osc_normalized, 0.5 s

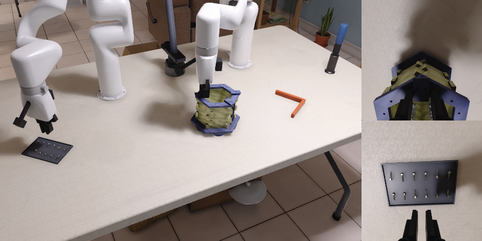R 303 -618 851, 0 0 -100, -72 -69 0, 11. L 415 -63 918, 0 0 -100, -94 34 0, 26. Camera 1307 -566 1572, -72 33 -62, 42 91 0

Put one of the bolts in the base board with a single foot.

[0.188, 0.124, -0.118, 0.001, 0.000, -0.119, 0.76, -0.022, 0.177, 0.309, -0.004, 0.010, 0.137, 0.32]
